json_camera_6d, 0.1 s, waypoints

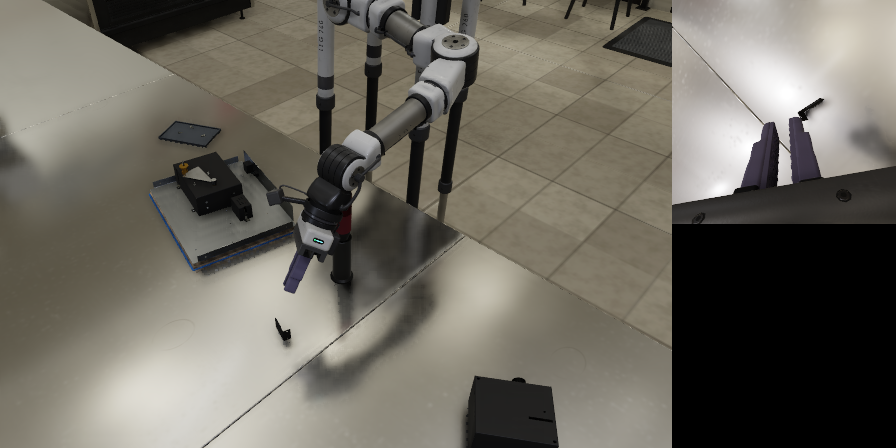R -79 104 1009, -40 89 24, -14 -32 94, 12. Base. Camera 856, 0 -77 -64
{"arm": {"position": [-0.079, 0.104, 1.009], "rotation": [-0.906, -0.338, -0.254, -0.144, -0.319, 0.937], "gripper": 0.012}, "base": [0.000, 0.000, 0.000]}

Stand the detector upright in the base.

{"arm": {"position": [-0.096, 0.123, 1.036], "rotation": [-0.909, -0.158, 0.385, 0.410, -0.172, 0.896], "gripper": 0.012}, "base": [0.000, 0.000, 0.000]}
